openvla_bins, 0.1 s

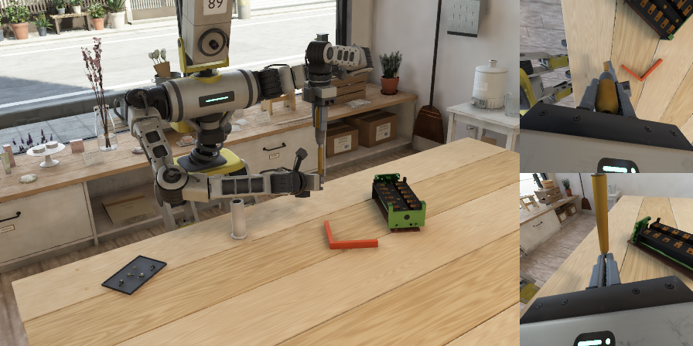R 179 23 1545, 59 -2 81, 81 2 -59, 4. L 175 -142 1485, 5 92 40, 39 35 -85, 30. Base. Camera 760, -5 -92 -40

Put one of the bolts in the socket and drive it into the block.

129 128 128 128 128 128 1 128 128 128 129 147 136 46 128 128 128
